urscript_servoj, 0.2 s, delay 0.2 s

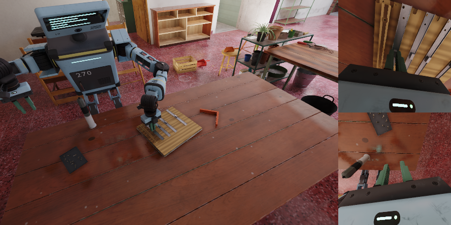R joints 123 61 -75 114 -79 107 41, 441 -302 287, 0 0 -100, 26 -97 0, 30. L joints 95 36 -75 77 72 -88 -124, 589 253 43, 0 0 -100, -29 96 0, 7. Torso joints 401. Base. Camera 1260 88 766, -70 29 -66, 40 91 -3
servoj([2.1479, 1.0573, -1.3070, 1.9946, -1.3737, 1.8687, 0.7107]) # right
rq_move(185) # right
servoj([1.6614, 0.6289, -1.3092, 1.3487, 1.2595, -1.5302, -2.1668]) # left
rq_move(239) # left
set_torso([0.401])
set_base([0.000, 0.000, 0.0000])

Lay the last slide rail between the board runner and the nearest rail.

servoj([2.1476, 1.0564, -1.3074, 1.9931, -1.3739, 1.8687, 0.7100]) # right
servoj([1.6497, 0.6187, -1.3144, 1.3321, 1.2494, -1.5170, -2.1716]) # left
rq_move(255) # left
